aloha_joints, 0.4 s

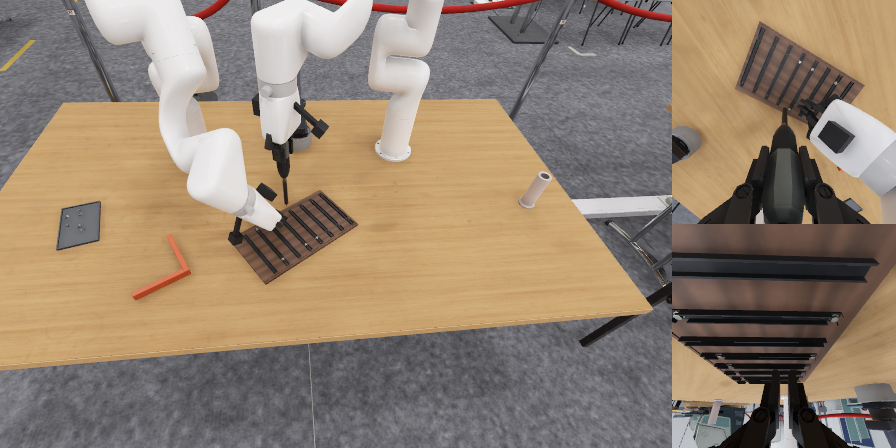R joints 14 16 9 129 42 52 46, 404 -67 824, -34 47 -82, -81 -58 1, 8. L joints 14 0 38 113 0 67 113, 353 -41 1008, -1 0 -100, 88 -47 -1, 30. Camera 1005 -18 1514, -63 11 -77, 11 99 6
[0.242, 0.004, 0.658, 1.978, 0.009, 1.168, 1.978, 0.33, 0.249, 0.283, 0.161, 2.260, 0.731, 0.903, 0.804, 0.09]

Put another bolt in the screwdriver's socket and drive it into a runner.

[0.249, -0.043, 0.660, 2.114, 0.042, 1.068, 1.971, 0.00, 0.265, 0.313, 0.178, 2.304, 0.780, 0.806, 0.779, 0.10]
